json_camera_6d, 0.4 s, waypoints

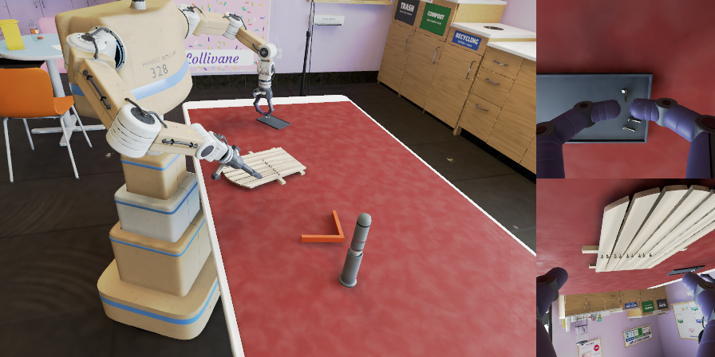R -77 -44 1228, 37 20 90, -72 -56 42, 110, tips 0 -64 146, 0 63 147. L -26 -318 1775, -6 83 56, -76 -40 51, 7, tips 0 12 130, 0 -12 131. Base. Camera 758, 6 -83 -56
{"right": {"position": [-0.077, -0.044, 1.228], "rotation": [-0.590, 0.805, 0.064, -0.715, -0.558, 0.421], "gripper": 0.110, "thumb": [0.000, -0.064, 0.146], "index": [0.000, 0.063, 0.147]}, "left": {"position": [-0.026, -0.318, 1.775], "rotation": [-0.647, 0.393, -0.653, -0.760, -0.401, 0.512], "gripper": 0.007, "thumb": [0.000, 0.012, 0.130], "index": [0.000, -0.012, 0.131]}, "base": [0.000, 0.000, 0.000]}

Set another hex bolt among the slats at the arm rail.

{"right": {"position": [-0.077, -0.043, 1.228], "rotation": [-0.587, 0.807, 0.066, -0.716, -0.556, 0.422], "gripper": 0.110, "thumb": [0.000, -0.064, 0.146], "index": [0.000, 0.063, 0.147]}, "left": {"position": [-0.026, -0.302, 1.786], "rotation": [-0.611, 0.414, -0.674, -0.789, -0.380, 0.482], "gripper": 0.007, "thumb": [0.000, 0.012, 0.130], "index": [0.000, -0.012, 0.131]}, "base": [0.000, 0.000, -0.001]}
